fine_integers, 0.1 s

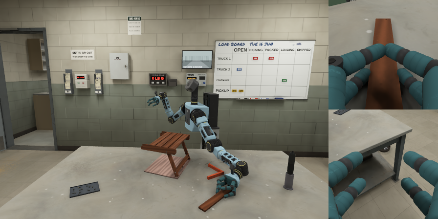R 442 -271 321, 66 67 -34, 71 -70 0, 45, tips 18 -31 131, 19 31 131, -19 31 131, -19 -31 131. L 135 871 26, 79 56 -24, 57 -82 0, 0, tips 19 8 127, 19 -5 126, -19 -23 131, -19 25 132. Base. Camera 546 1752 625, -12 -98 -18, -99 12 0
44184,-27091,32113,-20866,-8689,-14657,4547,1845,-3083,13133,1857,3084,13102,-1857,3063,13131,-1857,-3054,13126,13505,87092,2642,-21188,-6704,-16543,0,1858,796,12721,1857,-480,12581,-1857,-2284,13101,-1857,2454,13164,0,0,0

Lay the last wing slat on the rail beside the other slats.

44176,-26994,32142,-20869,-8691,-14654,4558,1845,-3103,13136,1857,3119,13106,-1857,3100,13135,-1857,-3090,13131,13471,87110,3543,-21189,-6675,-16510,0,1858,580,12620,1857,-114,12394,-1857,-83,12300,-1857,56,12266,-13,19,-1
